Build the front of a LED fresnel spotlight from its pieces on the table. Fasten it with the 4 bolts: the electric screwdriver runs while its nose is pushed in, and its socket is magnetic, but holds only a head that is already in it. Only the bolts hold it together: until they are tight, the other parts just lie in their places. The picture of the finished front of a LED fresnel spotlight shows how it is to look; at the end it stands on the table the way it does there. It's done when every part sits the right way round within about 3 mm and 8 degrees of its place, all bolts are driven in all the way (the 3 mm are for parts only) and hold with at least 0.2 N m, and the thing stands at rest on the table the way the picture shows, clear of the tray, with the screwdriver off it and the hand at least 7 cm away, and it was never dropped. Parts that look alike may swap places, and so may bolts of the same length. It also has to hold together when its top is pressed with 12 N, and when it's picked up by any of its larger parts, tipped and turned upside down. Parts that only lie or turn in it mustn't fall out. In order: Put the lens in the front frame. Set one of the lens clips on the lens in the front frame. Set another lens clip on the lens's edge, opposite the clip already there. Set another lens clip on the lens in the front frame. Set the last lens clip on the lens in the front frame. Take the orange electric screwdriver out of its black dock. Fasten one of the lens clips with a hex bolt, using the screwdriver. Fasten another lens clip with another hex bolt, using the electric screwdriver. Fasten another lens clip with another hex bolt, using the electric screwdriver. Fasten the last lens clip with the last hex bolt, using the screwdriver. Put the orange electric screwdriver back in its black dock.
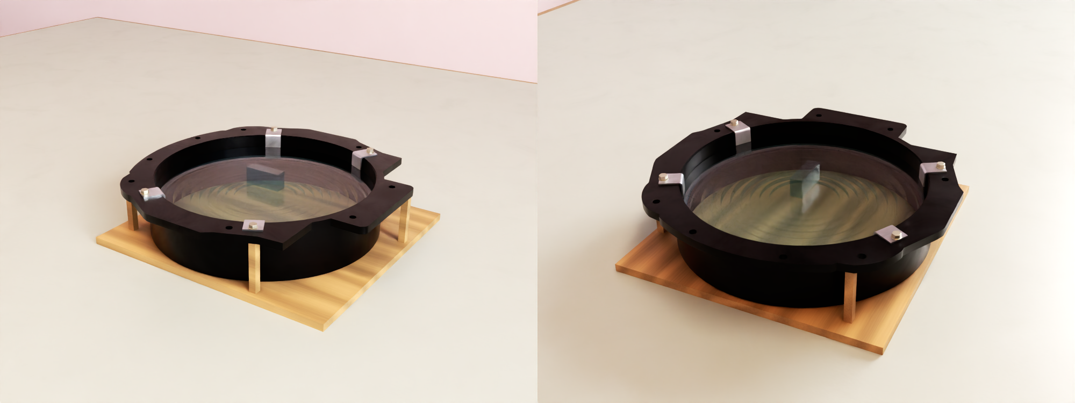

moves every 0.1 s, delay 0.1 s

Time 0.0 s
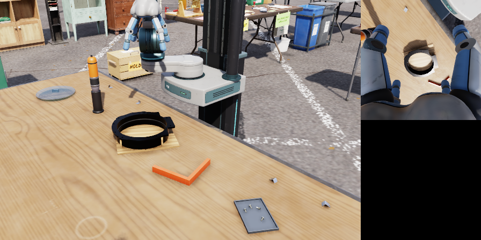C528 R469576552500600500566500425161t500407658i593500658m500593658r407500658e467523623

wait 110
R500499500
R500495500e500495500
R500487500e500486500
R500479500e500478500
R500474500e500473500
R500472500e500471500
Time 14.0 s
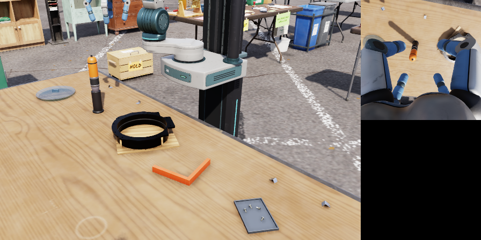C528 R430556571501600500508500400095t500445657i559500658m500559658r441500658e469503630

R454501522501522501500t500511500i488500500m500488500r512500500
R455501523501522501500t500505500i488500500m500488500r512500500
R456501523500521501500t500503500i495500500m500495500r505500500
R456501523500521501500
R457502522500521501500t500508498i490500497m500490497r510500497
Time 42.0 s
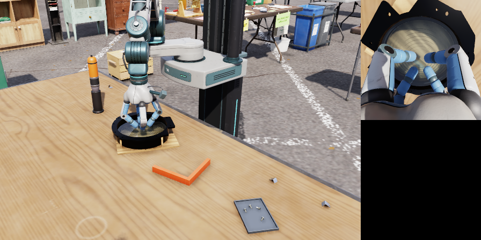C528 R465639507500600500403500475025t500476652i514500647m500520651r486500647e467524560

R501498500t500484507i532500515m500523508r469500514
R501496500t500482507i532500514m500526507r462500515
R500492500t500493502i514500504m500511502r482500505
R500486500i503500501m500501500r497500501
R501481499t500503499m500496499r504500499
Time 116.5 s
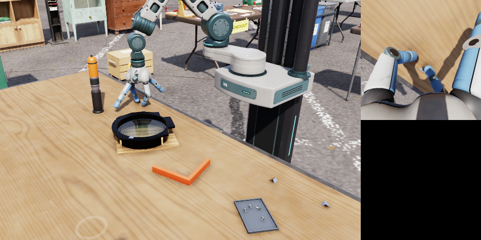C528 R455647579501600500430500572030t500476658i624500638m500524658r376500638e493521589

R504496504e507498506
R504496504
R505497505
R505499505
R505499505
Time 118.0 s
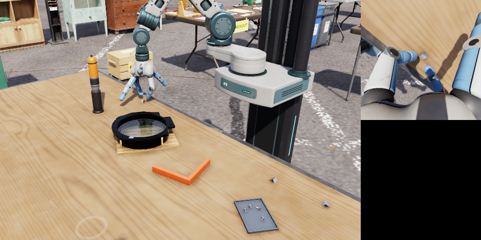C528 R458644591500600500430500572030t500476658i624500638m500524658r376500638e498519597

hold
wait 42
R498502498
R496505496
R496506495
R496506496
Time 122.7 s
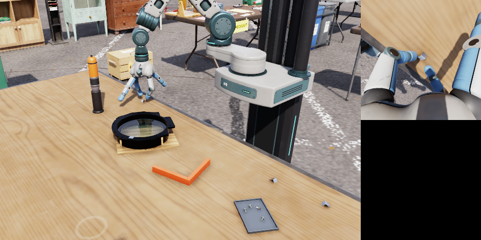C528 R458645590501600500430500572030t500476658i624500638m500524658r376500638e497519596

R498506498
R499505499
R499503499
hold
R500501500
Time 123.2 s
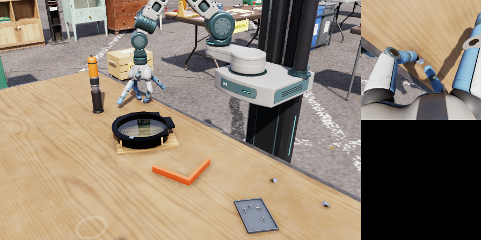C528 R456647589501600500430500572030t500476658i624500638m500524658r376500638e495521595

Rt500505500m500495500
hold
Rt500506500m500495500
Rt500506500m500495500
Rt500506500m500495500
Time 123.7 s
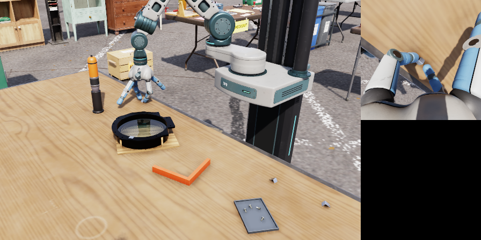C528 R456648589500600500430500572020t500481658i624500638m500520658r376500638e495521595

Rt500506500m500495500
Rt500506500m500495500
Rt500502500m500497500
Rt500505496i499500501m500491495r501500502
Rt500505496i498500502r502500502
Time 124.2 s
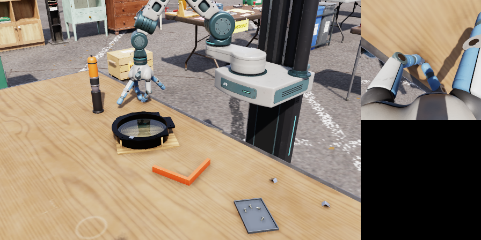C528 R456647589500600500430500572008t500488658i624500638m500515658r376500638e495521595

Rt500507497i497500502m500490495r504500504
Ri498500502r504500504
Rt500504499i497500502m500495498r504500503
Rt500504498i495500504m500493497r501500501
Rt500505498m500492496r501500501
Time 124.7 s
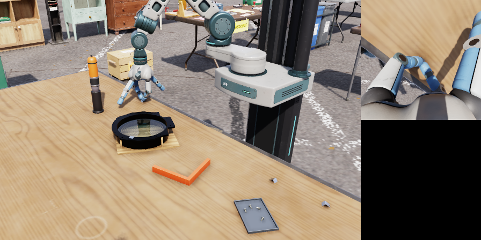C528 R456647589500600500430500572000t500493656i620500641m500509655r381500643e495521595

Rt500505497i496500503m500491495r503500502
Rt500506497i497500503m500490495r501500501
Ri497500502m500489494r501500501
Rt500507496i497500502m500488493r502500502
R500499500t500508495i499500501m500487492r501500501
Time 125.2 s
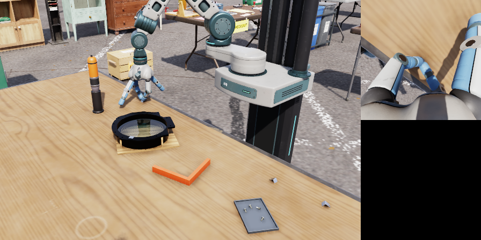C528 R456647589500600500430500572000t500493655i614500646m500508655r383500644e495521595

R500495500t500509495i498500501m500485491
R501487496499499500500i498500501m500484491r499500499
R502481490499497500500t500510494i499500500m500483490
R504476482500495500500t500511493i498500501m500483489
R505471473500492500500t500512493m500482488r501500500
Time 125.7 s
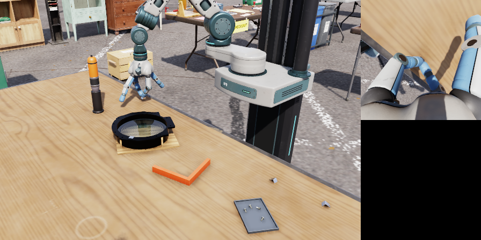C528 R457641586500600499428501570000t500493655i612500647m500508655r383500645e498518595

R507469468499490500500t500512492i498500502m500481487
R509471465499489500500t500513492i498500502m500480486r502500502
R509478462499489500500t500514491i498500502m500479485r507500505e517492489
R509486459499489500500i498500501m500478485
R509493457499490500500t500515491i499500500m500477484r503500502
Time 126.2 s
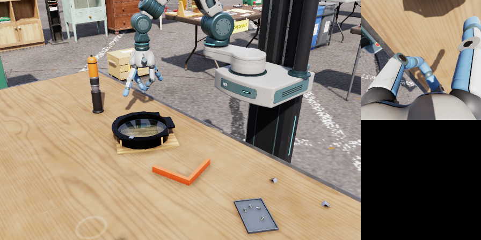C528 R461627570499600498417500556000t500494655i610500650m500507655r386500646e509511589

R510498454499490500500t500516490m500476483r502500501
R512501453499489500500t500516489i498500501m500475482r503500501
R512500454498489500500t500517489i497500502m500474481r503500502
R511500455498490501500t500518488m500473480r504500502
R510501456499490501500i497500502m500472479r503500502
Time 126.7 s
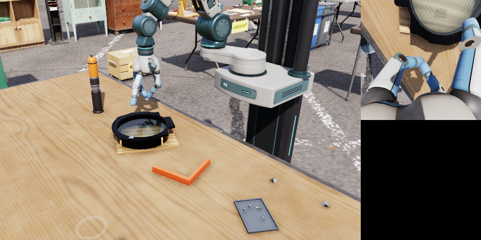C528 R467626545500600496408501539000t500494655i607500651m500507655r392500650e509510578

R508505465499492501500t500519487m500471478r503500502
R505510477499495500500t500520486i498500501m500470477r502500501
R503511489i498500501m500470476r502500501
R500510496t500521485i498500501m500469475r502500501
R499506499i498500501m500468474r502500501
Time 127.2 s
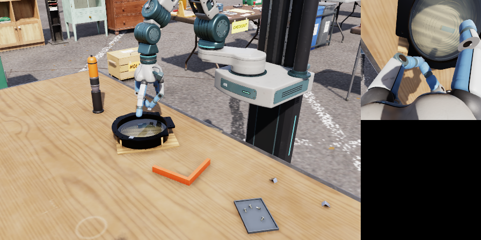C528 R471629529499600495404501527000t500494655i604500653m500507655r396500653e507512568

Rt500522484i498500501m500467473r502500501
Rt500523483i498500501m500466471r503500501
Ri498500501m500465470
Rt500524482i498500501m500465469r502500501
Rt500525481i497500501m500464468r502500501
hold
Ri498500501r502500501
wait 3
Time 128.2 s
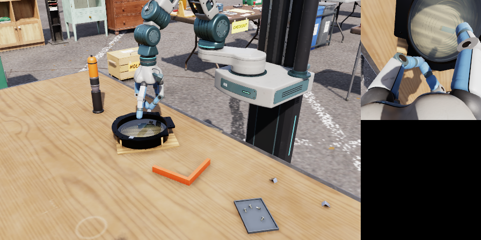C528 R471631529499600495404501527000t500494655i597500656m500507655r402500655e506513567

hold
Ri499500500
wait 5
R501501500
R501504500
R502506501500499501500
R502507500
R501507499
R500506498
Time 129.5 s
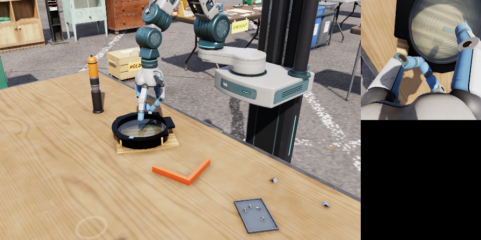C528 R471633529499600495404500527000t500494655i597500656m500507655r402500655e506513566

R500505499
R500504500
R500503500
R500502499
hold
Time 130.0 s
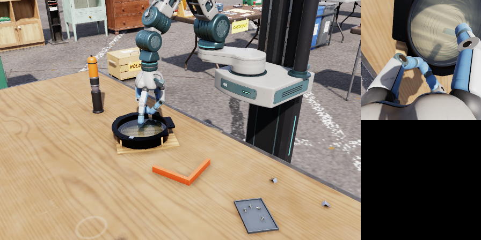C528 R471636529499600495404500527000t500495655i597500656m500507655r402500655e505514565

R500500500
R500500500
hold
hold
hold
hold
hold
hold
R500500501
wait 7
Rt500516488i506500497m500474478r495500498
Rt500498497i513500493m500496494r483500490
Rt500483502i520500488m500515502r483500490
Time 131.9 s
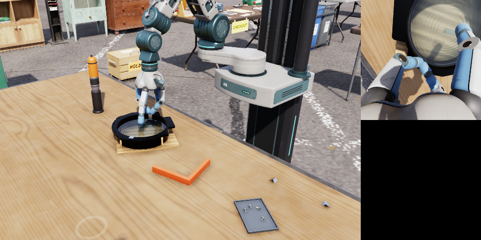C528 R471636529499600495404500527000t500494655i598500655m500507655r401500655e505515565

Rt500482504i517500489m500518504r482500488
Rt500486504i512500492r487500489
Ri508500494
Rt500496501i506500495m500504501
Rm500503501
